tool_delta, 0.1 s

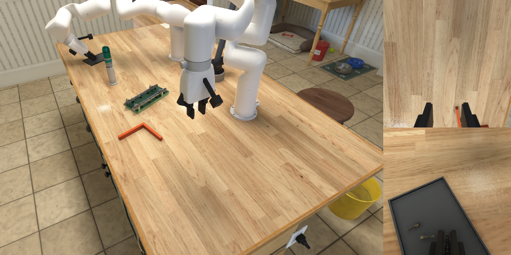R -608 740 1513, 58 78 24, 38 0 -93, 6. L 16 502 669, -1 100 0, -83 0 -56, 34. Camera 771, 0 66 76, 100 0 0

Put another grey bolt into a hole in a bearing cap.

R503501496500500499499 L500500500
